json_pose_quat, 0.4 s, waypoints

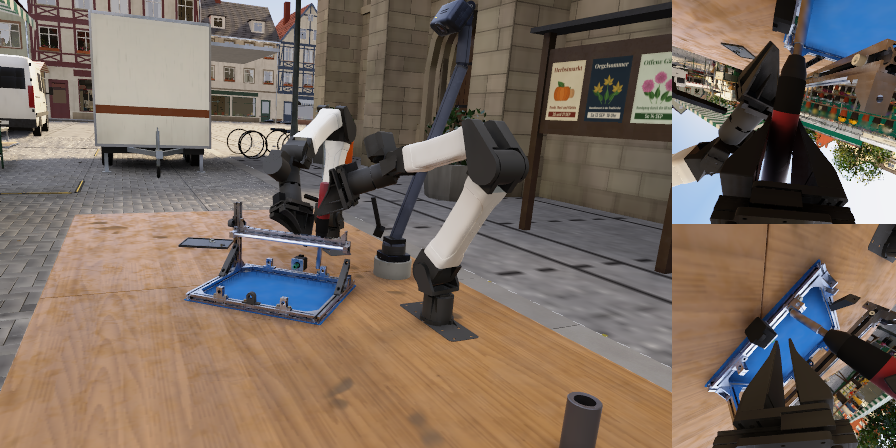R 228 -52 90, 9 57 -82, -39 78 50, 13. L 210 8 180, 73 -58 -36, 61 79 -2, 31. Camera 655 1112 408, -39 -90 -21, -92 39 5
{"right": {"position": [0.228, -0.052, 0.090], "rotation": [0.100, -0.176, 0.937, 0.284], "gripper": 0.013}, "left": {"position": [0.210, 0.008, 0.180], "rotation": [0.532, 0.263, 0.782, -0.191], "gripper": 0.031}}

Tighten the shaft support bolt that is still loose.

{"right": {"position": [0.227, -0.052, 0.090], "rotation": [0.100, -0.175, 0.938, 0.283]}, "left": {"position": [0.208, 0.011, 0.177], "rotation": [0.533, 0.264, 0.781, -0.189], "gripper": 0.021}}
